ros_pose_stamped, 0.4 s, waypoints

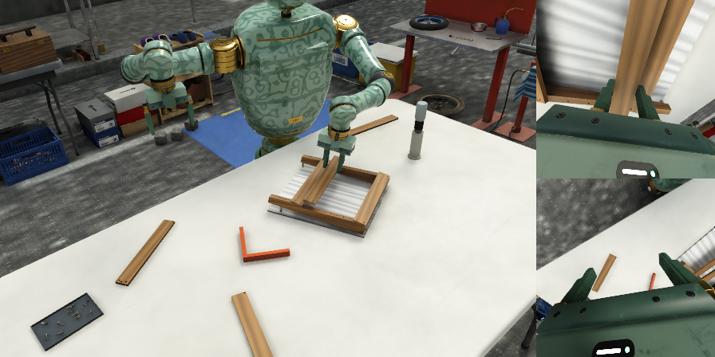R 363 -506 287, 0 0 -100, -1 100 0, 110. L 515 -41 84, -10 -8 -99, -77 -63 12, 38. Base. Camera 1575 -675 893, -77 29 -57, 39 92 -6
right_pose: {position: {x: 0.3635, y: -0.5060, z: 0.2866}, orientation: {x: 0.007, y: -1.000, z: 0.000, w: 0.001}}
right_gripper: {position: 0.1100}
left_pose: {position: {x: 0.5146, y: -0.0409, z: 0.0839}, orientation: {x: 0.902, y: -0.427, z: -0.026, w: 0.057}}
left_gripper: {position: 0.0375}
base: {forward: 0.0000, left: 0.0000, turn_left: 0.000}

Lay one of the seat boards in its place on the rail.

right_pose: {position: {x: 0.3634, y: -0.5057, z: 0.2867}, orientation: {x: 0.006, y: -1.000, z: 0.000, w: 0.001}}
left_pose: {position: {x: 0.5184, y: -0.0439, z: 0.0754}, orientation: {x: 0.902, y: -0.427, z: -0.026, w: 0.057}}
left_gripper: {position: 0.0308}
